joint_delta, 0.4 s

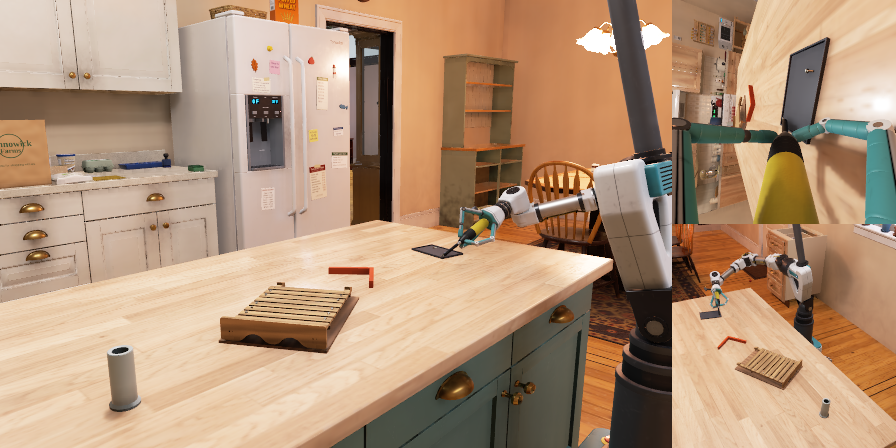R joints 75 72 -81 92 -29 49 -72, 641 -193 36, 26 86 -44, -44 -30 -85, 20, tips 0 -15 166, 15 9 166, -14 8 166. Torso joints 168. Base. Camera -245 1261 446, 69 -70 -20, -71 -70 -1

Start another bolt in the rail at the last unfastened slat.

R507493498502487494515485t500512493i470487476m528492480 B500500500
